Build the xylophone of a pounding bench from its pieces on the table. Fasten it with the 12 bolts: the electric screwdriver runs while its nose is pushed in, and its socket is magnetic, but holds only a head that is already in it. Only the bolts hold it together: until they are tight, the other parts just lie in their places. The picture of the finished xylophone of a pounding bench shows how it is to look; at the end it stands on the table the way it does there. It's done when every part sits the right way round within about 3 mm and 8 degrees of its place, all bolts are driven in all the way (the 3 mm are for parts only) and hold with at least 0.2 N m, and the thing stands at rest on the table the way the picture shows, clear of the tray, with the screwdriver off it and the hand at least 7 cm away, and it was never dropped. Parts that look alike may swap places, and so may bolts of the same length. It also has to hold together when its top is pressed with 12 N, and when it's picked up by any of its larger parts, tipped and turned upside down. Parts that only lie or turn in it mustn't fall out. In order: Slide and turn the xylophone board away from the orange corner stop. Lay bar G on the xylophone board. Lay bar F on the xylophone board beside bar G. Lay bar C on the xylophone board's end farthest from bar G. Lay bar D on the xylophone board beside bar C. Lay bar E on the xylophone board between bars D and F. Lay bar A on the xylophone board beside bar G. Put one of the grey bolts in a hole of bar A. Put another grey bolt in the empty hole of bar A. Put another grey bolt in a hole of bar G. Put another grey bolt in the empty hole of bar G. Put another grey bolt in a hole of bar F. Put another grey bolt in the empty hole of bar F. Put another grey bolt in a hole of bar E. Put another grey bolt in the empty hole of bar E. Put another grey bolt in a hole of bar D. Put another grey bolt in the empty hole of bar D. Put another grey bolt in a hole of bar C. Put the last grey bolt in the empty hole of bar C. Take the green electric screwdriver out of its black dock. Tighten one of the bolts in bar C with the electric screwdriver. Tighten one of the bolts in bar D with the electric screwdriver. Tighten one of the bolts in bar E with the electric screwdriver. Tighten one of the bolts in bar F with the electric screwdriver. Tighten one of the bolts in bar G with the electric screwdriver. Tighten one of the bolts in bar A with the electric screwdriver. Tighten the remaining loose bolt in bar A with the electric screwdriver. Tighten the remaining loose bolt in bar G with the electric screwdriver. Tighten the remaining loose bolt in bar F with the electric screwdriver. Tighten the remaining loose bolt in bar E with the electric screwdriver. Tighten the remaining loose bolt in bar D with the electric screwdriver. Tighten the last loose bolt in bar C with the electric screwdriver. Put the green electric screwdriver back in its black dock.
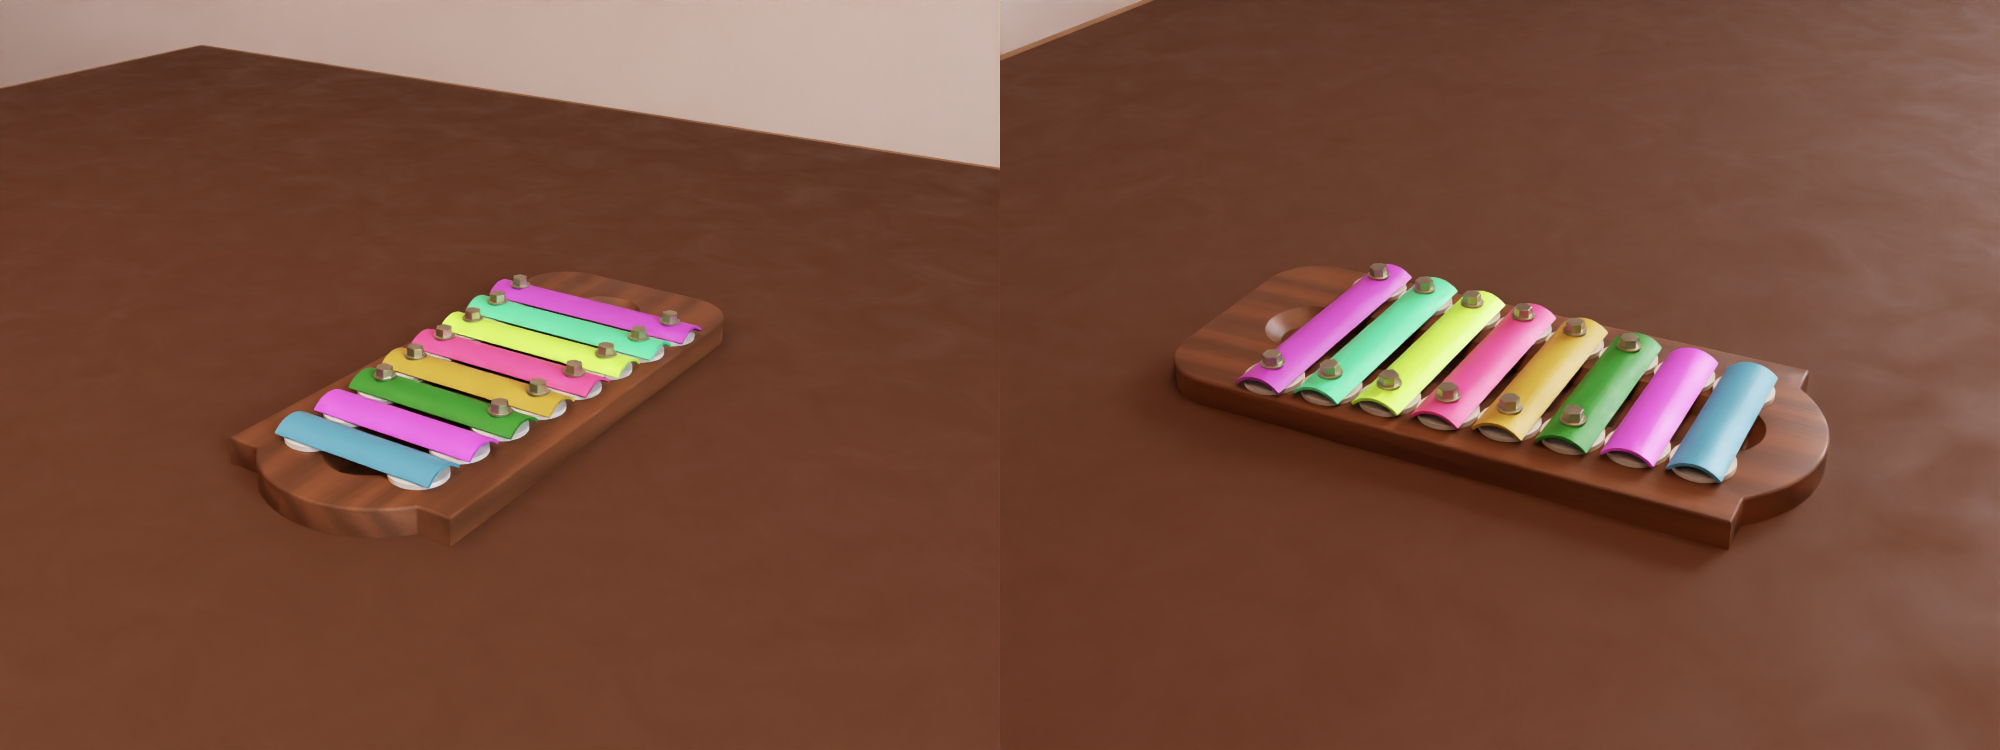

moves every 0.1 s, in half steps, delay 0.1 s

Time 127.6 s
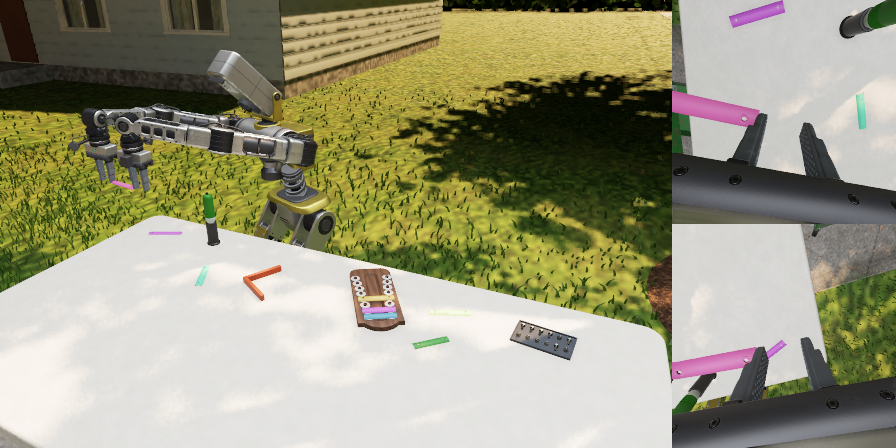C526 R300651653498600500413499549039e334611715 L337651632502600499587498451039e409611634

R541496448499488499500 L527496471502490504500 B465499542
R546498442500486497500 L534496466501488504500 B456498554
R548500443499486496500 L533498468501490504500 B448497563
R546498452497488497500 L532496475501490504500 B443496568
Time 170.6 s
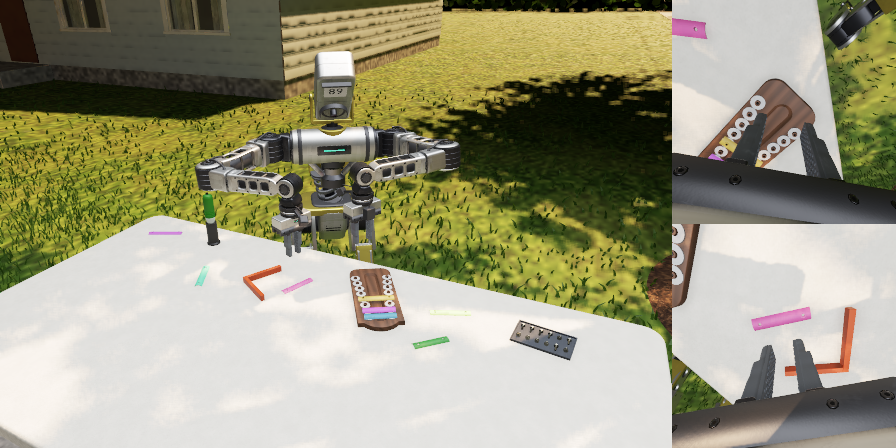C526 R462688574500600500425500434022e400634610 L512684590501600501582499557040e580624615

R450576453 L409560503500492502500
R456566460 L409562503500492500500
R465554468 L411562504498492500500
R480544480 L423554505498492502500
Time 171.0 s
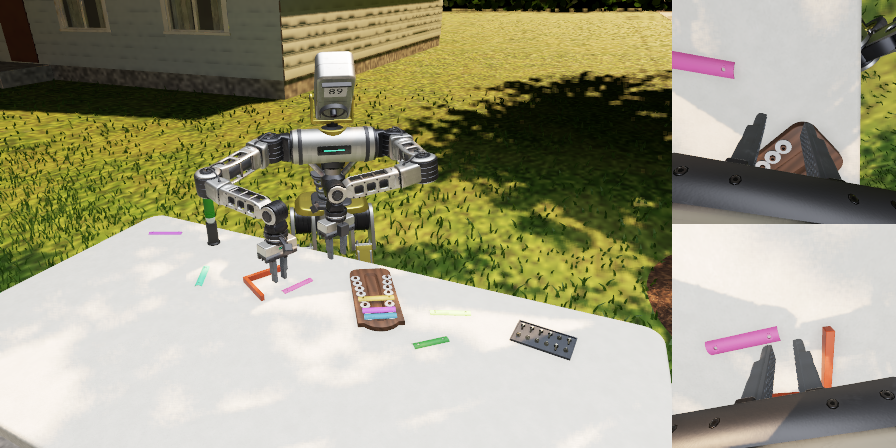C526 R452703565500600500425500434022e399640612 L492698591501600501578499562040e561632610

R493536489 L437546504500494502500
R498524496 L462540502500496500500
R498514498 L482536500
R500506498 L494526497
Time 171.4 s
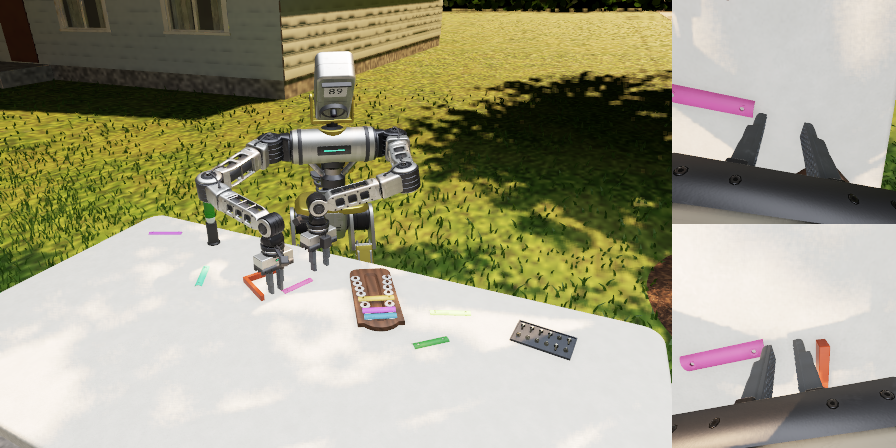C526 R451709563500600499425499434022e399642612 L483707592501600501576499565040e551637610

R502502500 L500516498
hold
L500502500
hold
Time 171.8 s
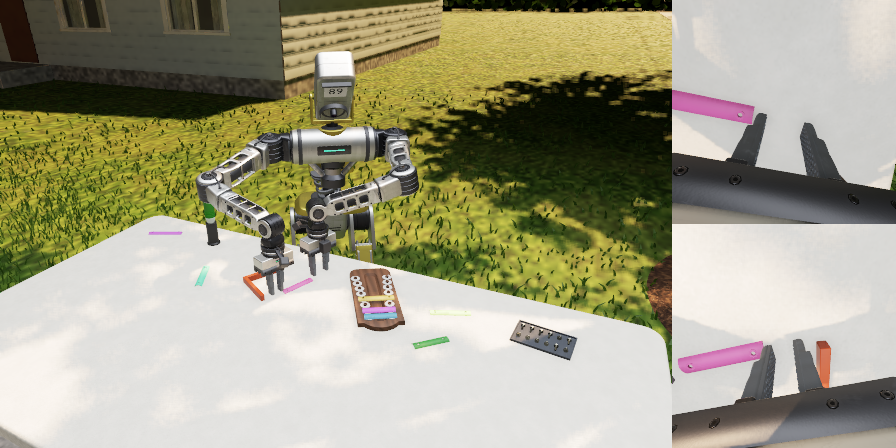C526 R451709563500600499425499434022e399642612 L483710591501600500576499565040e551639610

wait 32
R498506500 L500504500
R498514498 L500512500
R498516498500502498500 L498516500
R498512500 L498512498498498502500
